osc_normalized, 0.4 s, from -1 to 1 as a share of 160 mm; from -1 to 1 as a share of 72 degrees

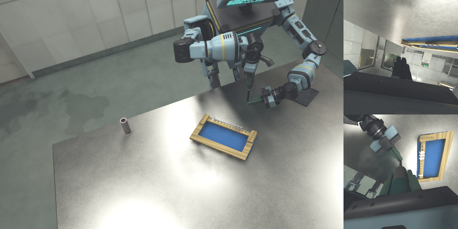R 466 -147 262, 1 1 -100, 73 -69 0, 36. L 472 -135 98, -34 -88 -32, 93 -36 0, 2. Base. Camera 1320 -745 1197, -65 14 -75, 33 93 -12

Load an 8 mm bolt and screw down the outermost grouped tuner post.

[0.000, 0.000, 0.000, 0.000, 0.000, 0.000, 1.00, 0.001, -0.001, -0.002, 0.000, 0.000, 0.000, 0.77, 0.000, 0.000, 0.000]
